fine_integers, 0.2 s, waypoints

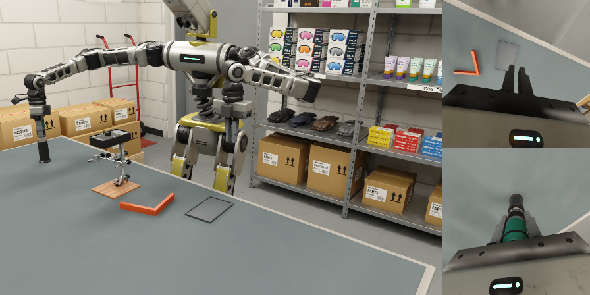R 451 -519 125, 0 -1 -100, -71 -70 1, 34. L 399 330 233, 0 1 -100, 0 100 1, 10. Base. Camera 1419 835 595, -83 -44 -33, -48 88 2
45096,-51927,12546,28901,-12023,154,3403,39919,32958,23269,-4,-31403,-89,965,0,0,0

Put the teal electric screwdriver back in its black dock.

45125,-51833,12546,28913,-12031,171,6003,39905,32982,23262,-4,-31405,-84,983,2,0,0
